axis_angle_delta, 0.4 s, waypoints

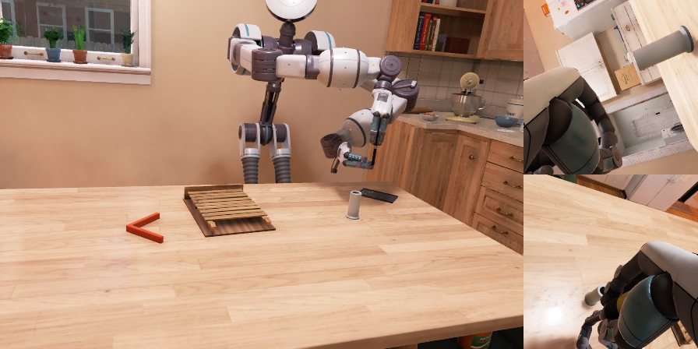R 779 136 270, -14 4 -99, 77 -62 -14, 19, tips 22 39 153, 33 78 155, 9 80 154. L 783 135 166, 77 64 -7, -64 75 -17, 0, tips 26 -49 133, 28 -65 136, 9 -56 78. Base. Camera 2050 -702 539, -91 30 -29, 29 96 8

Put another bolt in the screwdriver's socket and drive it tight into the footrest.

right position: 0.0 0.0 -0.2; rotation: -0.58 0.04 0.82 0.4; gripper: 0.5; thumb: 0.0 2.3 -0.8; index: -0.1 -0.8 -0.2; middle: -0.1 -1.3 -0.5
left position: -0.1 0.0 0.1; rotation: 0.47 -0.87 0.11 0.1; gripper: 0.1; thumb: -0.1 -0.5 -0.3; index: 0.0 0.2 -0.1; middle: 0.0 0.1 0.1
